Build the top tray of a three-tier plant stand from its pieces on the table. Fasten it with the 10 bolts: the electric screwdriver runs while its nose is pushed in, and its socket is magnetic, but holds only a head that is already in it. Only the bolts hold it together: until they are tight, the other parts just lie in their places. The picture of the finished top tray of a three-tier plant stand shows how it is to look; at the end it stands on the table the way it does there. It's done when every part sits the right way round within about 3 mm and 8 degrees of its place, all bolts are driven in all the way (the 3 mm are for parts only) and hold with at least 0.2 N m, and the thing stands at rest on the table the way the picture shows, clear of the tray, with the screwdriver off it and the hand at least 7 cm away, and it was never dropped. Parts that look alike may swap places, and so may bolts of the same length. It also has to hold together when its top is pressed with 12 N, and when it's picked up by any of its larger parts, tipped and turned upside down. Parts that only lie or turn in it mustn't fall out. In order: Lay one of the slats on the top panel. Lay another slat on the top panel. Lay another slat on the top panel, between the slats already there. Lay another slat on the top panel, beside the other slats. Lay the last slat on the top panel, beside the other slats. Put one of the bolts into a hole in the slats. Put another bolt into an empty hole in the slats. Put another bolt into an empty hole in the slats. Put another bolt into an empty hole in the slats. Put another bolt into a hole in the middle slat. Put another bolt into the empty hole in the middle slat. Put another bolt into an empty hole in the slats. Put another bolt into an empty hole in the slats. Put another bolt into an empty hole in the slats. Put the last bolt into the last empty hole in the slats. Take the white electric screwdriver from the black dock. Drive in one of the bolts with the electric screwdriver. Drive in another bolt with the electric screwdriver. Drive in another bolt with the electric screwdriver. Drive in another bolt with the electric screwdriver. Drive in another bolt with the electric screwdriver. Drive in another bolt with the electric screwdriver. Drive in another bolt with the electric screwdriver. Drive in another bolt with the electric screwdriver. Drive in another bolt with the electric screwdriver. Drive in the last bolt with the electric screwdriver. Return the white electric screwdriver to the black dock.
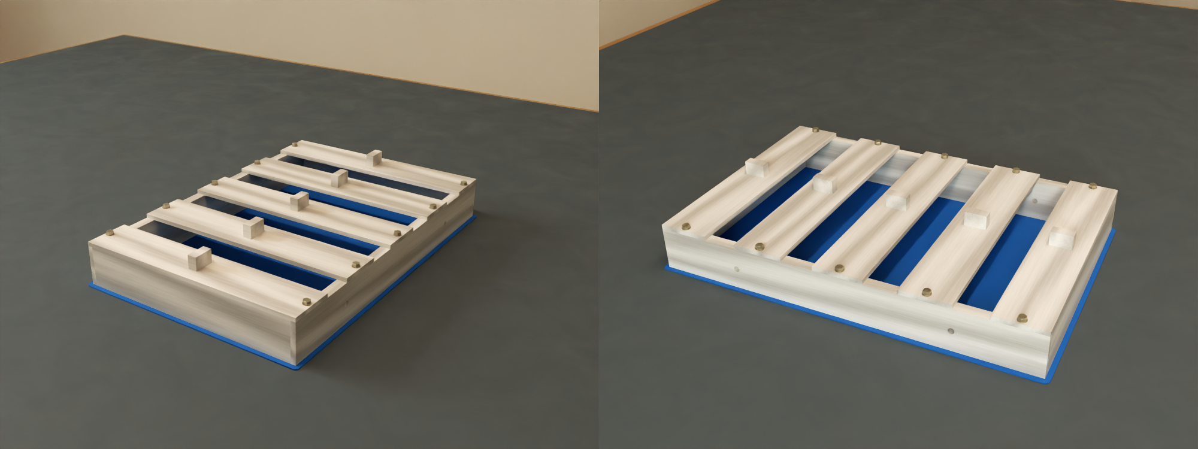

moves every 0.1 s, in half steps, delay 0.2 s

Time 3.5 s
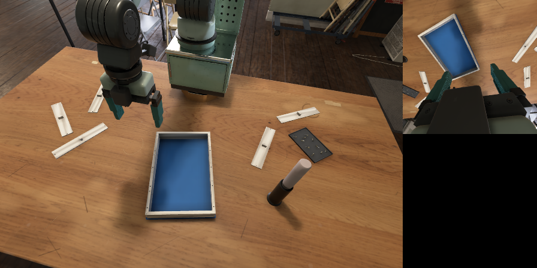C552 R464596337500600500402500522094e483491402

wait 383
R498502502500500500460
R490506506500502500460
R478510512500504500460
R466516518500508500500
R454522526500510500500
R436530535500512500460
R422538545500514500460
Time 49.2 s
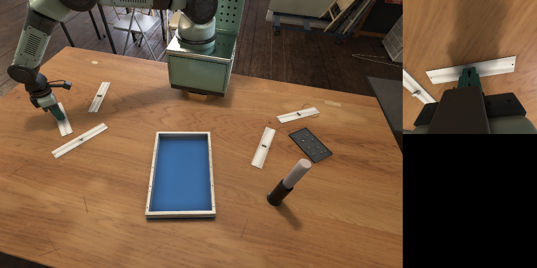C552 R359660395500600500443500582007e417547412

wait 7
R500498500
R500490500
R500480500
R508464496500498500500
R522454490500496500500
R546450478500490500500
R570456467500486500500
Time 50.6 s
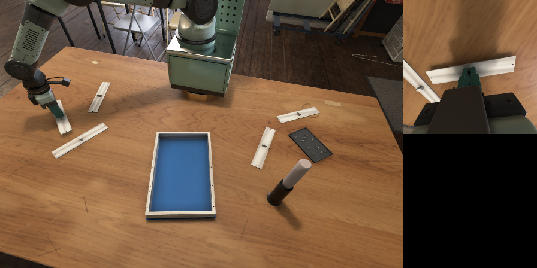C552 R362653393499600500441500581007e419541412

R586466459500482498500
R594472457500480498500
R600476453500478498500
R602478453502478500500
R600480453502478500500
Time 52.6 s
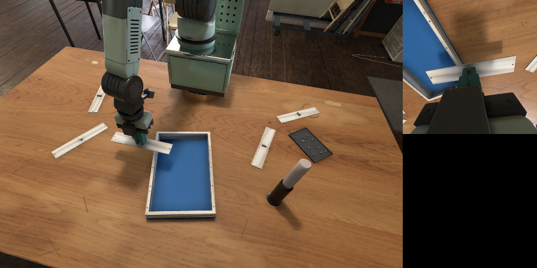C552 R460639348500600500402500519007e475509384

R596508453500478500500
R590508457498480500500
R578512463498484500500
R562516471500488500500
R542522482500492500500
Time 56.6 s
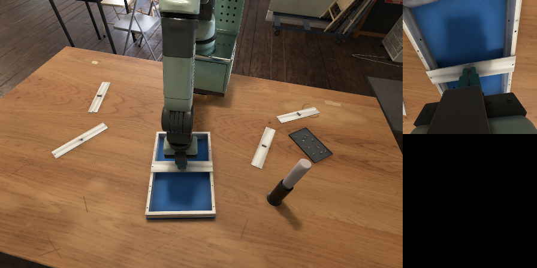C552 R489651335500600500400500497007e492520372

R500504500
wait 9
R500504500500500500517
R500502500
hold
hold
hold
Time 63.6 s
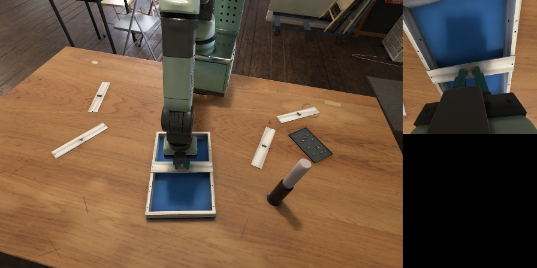C552 R489650335500600500400500497024e493518373

R564468523500474500500
R582474529500468500500
R590478531500464500500
R592482533502464500500
R596484535500462500500
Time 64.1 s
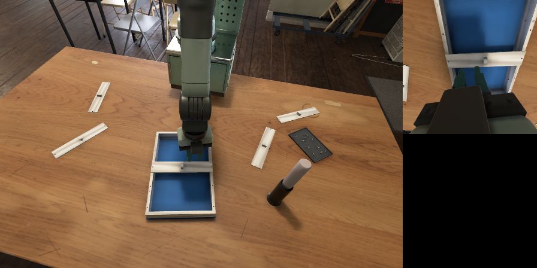C552 R503642340500600499403500477024e502510379

R594490535500464500500
R594494535500462500500
R594500535502464500500
R596506535500462500500
R592514533500464500500
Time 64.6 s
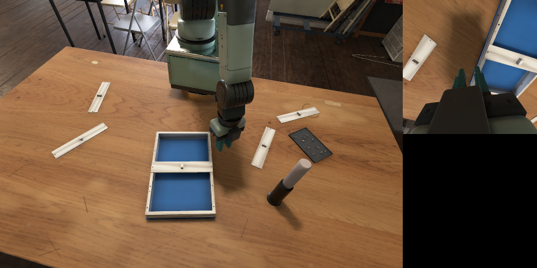C552 R528639350500600499416500446024e517507384

R592522535500464500500
R594526533500464500500
R594526531500464498500
R582524527500468498500
R572522527500472500500
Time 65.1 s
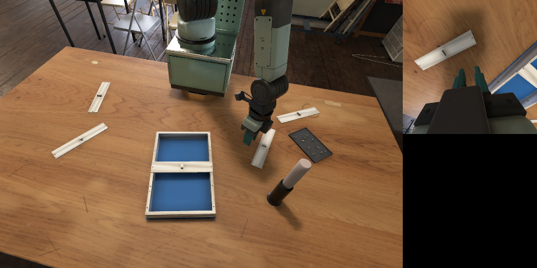C552 R554644359500600500440500420024e533512386

R554522522500480500500
R538522514500486500500
R520520506500492500500
R510518502
R502512500
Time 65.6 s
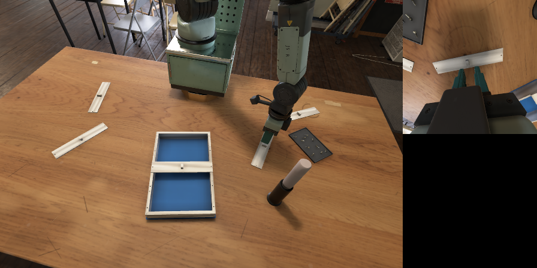C552 R567650364500600500454500411024e542517388

hold
hold
hold
R500500500
hold
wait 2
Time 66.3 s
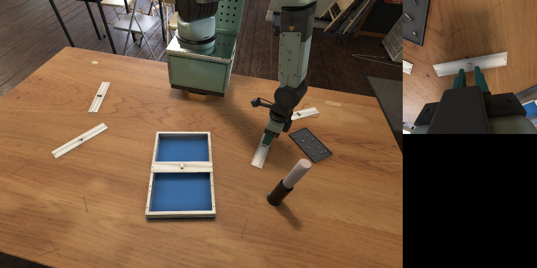C552 R567652364500600500455500411024e543519387

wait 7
R500502500
R500506500
R500514500
R500526500
R500532502
R500530500
R500524500
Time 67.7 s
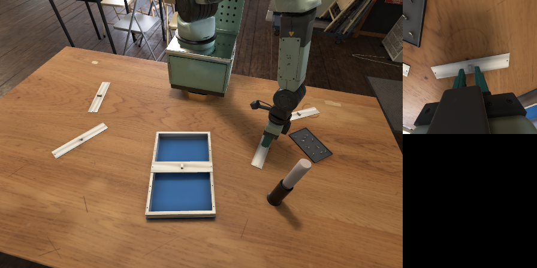C552 R567656364500600500454500411024e544522386

R500518500
R500512500
R500506500
hold
hold
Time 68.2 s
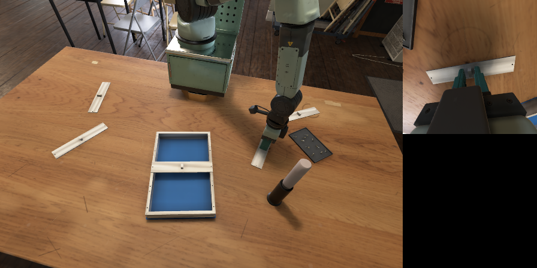C552 R567660364500600500454500411024e546526384

R500500500
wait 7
R500500500500500500476
hold
hold
hold
hold
hold
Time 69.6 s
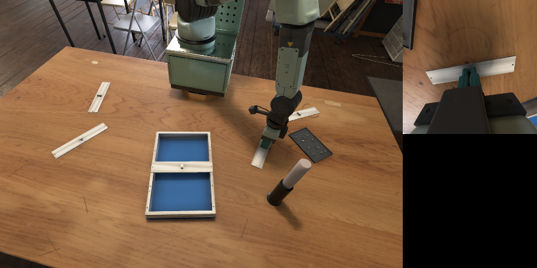C552 R567661364500600500455500411007e546526384

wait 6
R500494500
R500484500
R494468496500502500500
R486454488500506500500
R468446472500514500500
R448448458502520500500
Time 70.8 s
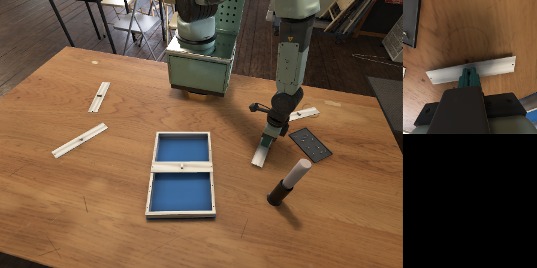C552 R565653363500600499452499412007e543521386

R430456447502526500500
R417462437500532500500
R413468433500534500500
R413470433500534500500
R413474431500534500500
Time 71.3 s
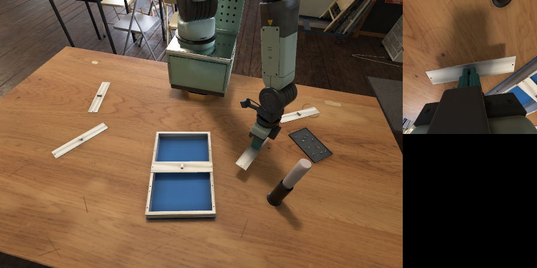C552 R546643348500600500431500427007e527513382

R411478429500534500500
R411486429500534500500
R413490429500534500500
R411494427498536502500e462520478
R411498427498536502500
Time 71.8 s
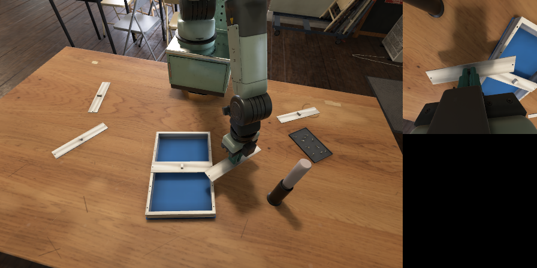C552 R524638329500600500413500451007e511514377

R413504431500534500500
R411510431500534500500
R413512431500534500500
R419512433498534500500
R425514441498530500500
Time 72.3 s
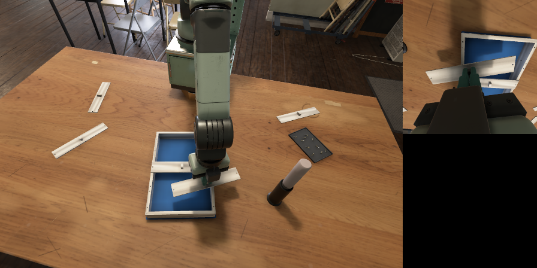C552 R504640313500600500403500477007e501523370

R436518449498524500500
R454524462500518500500
R472528478500512500500
R488528490
R496520496
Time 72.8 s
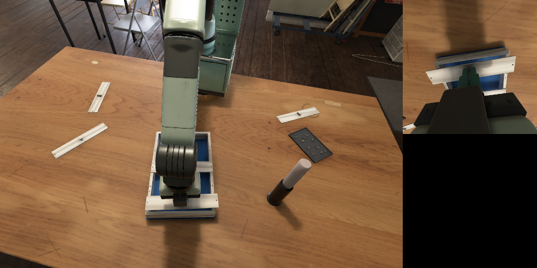C552 R490645302500600500400500497007e494535365

R500514500
hold
hold
hold
hold
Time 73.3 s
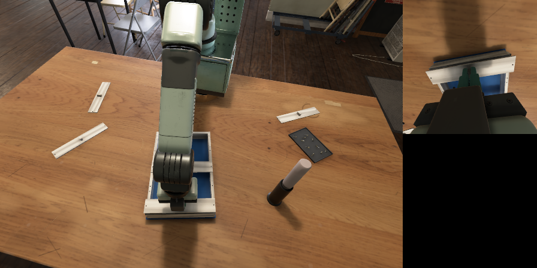C552 R490648301500600500400500497007e494537364

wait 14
R500504500
R500510500
R502512500
R502512500
R500510500
R500508500
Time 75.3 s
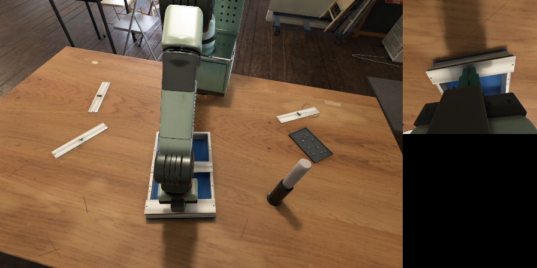C552 R490650301500600500400500497007e494539364

R500504500
R500506500
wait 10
R498504500500500500517
R498502500
hold
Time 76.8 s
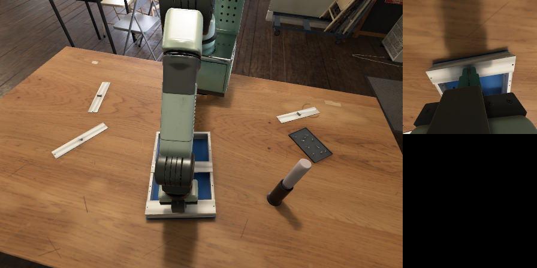C552 R490651301500600500400500497007e494540363

R500500500
hold
hold
R500500500
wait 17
R500496500
R500488500
R494478504500498500500
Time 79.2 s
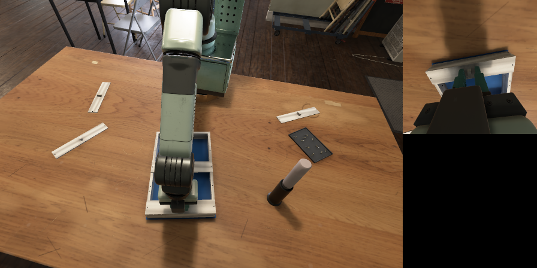C552 R490651301500600500400500497024e494540363

R482468512500496500500
R462468526500492500500
R440472541500486500500
R424480553500482500500
R414482557500482500500
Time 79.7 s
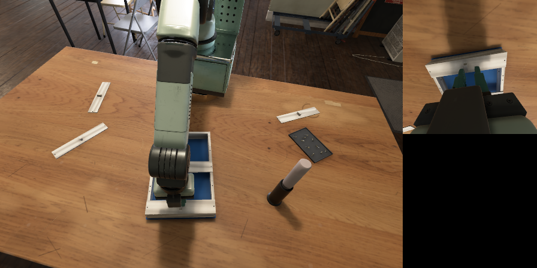C552 R485645305500600500400500493024e489531367

R412484559500482500500
R411484561500480500500
R409486561500480500500
R409488561502480500500
R410494559502480500500
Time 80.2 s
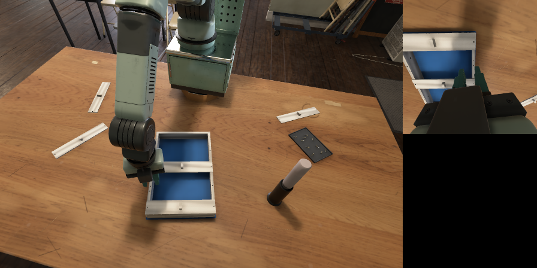C552 R463641319500600499403500476024e473521375

R410496559500480500500
R413500561500480500500
R411500561500480502500
R412504559500480500500
R410508559500480500500
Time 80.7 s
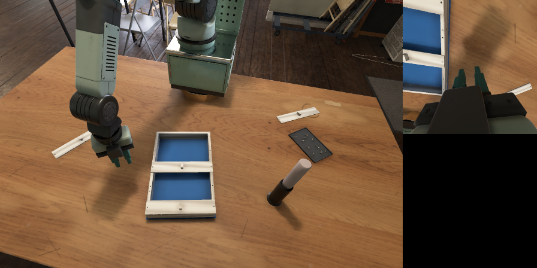C552 R439639334500600500409500459024e457518385

R413512561500482500500
R413514561500482500500
R413516561500480500500
R413518561500480500500
R416518559500482502500
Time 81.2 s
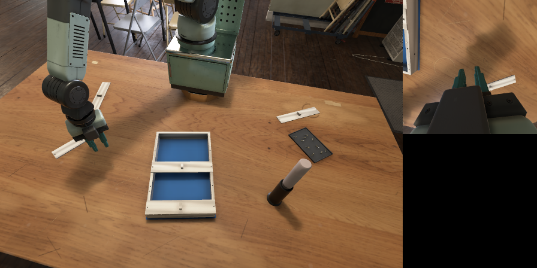C552 R417642349500600499417500444024e441520396

R414520559500482502500
R422520553500482500500
R432518547500484500500
R450516534500488500500
R464518522500492500500
